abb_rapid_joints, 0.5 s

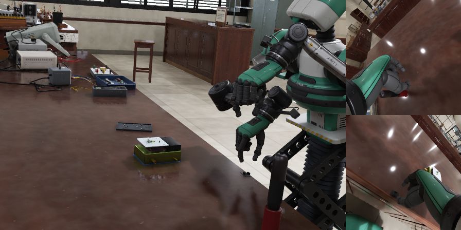R joints 61 13 -83 120 17 -106 85, 361 84 60, 0 0 -100, 100 8 0, 22, tips 15 21 124, 15 72 125, 6 44 74, -10 40 66, -21 39 60. L joints 65 64 -30 115 64 -92 35, 519 296 276, -1 0 -100, -100 0 1, 19, tips 15 -23 124, 15 -71 126, 6 -44 74, -9 -40 66, -21 -39 59. Torso joints 207. Base. Camera 1098 1225 540, -36 -89 -26, -93 36 8
T_ROB_R: MoveAbsJ [61.3,13.0,-83.2,120.2,16.8,-105.7,84.9], vmax, fine, tool0;
T_ROB_R: g_MoveTo 21.7;
T_ROB_R: Set_thumb [14.8,21.4,124.5];
T_ROB_R: Set_index [15.5,72.5,125.4];
T_ROB_R: Set_middle [6.4,43.9,73.9];
T_ROB_R: Set_ring [-9.5,40.1,65.9];
T_ROB_R: Set_little [-21.1,39.0,59.6];
T_ROB_L: MoveAbsJ [64.7,64.3,-29.7,115.0,63.8,-92.0,35.2], vmax, fine, tool0;
T_ROB_L: g_MoveTo 19.2;
T_ROB_L: Set_thumb [15.2,-22.9,124.1];
T_ROB_L: Set_index [15.1,-70.5,125.8];
T_ROB_L: Set_middle [6.3,-43.7,74.3];
T_ROB_L: Set_ring [-9.5,-40.0,66.3];
T_ROB_L: Set_little [-21.2,-38.9,59.4];
Set_torso [207.4];
Set_base [0.0,0.0,0.0];

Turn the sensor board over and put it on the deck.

T_ROB_R: MoveAbsJ [60.8,13.6,-85.4,118.8,15.5,-103.1,86.2], vmax, fine, tool0;
T_ROB_R: g_MoveTo 22.0;
T_ROB_R: Set_thumb [14.9,21.7,124.5];
T_ROB_R: Set_index [15.4,72.6,125.4];
T_ROB_R: Set_middle [6.4,43.9,74.0];
T_ROB_R: Set_little [-20.8,39.1,59.4];
T_ROB_L: MoveAbsJ [64.8,64.3,-29.7,115.0,63.9,-92.1,35.2], vmax, fine, tool0;
T_ROB_L: g_MoveTo 19.6;
T_ROB_L: Set_thumb [14.9,-22.3,124.9];
T_ROB_L: Set_index [14.9,-70.7,125.8];
T_ROB_L: Set_middle [6.2,-43.7,74.6];
T_ROB_L: Set_ring [-9.5,-40.1,66.5];
T_ROB_L: Set_little [-20.9,-39.0,59.0];
